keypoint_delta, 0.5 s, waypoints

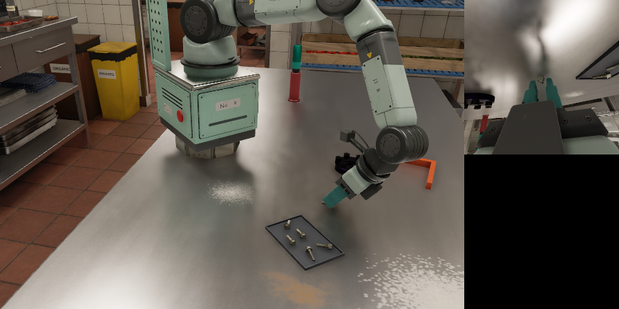R 234 531 803, -41 82 39, -69 0 -73, 21. Camera 1318, 0 46 89, 100 0 0

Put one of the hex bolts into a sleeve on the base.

R499510500
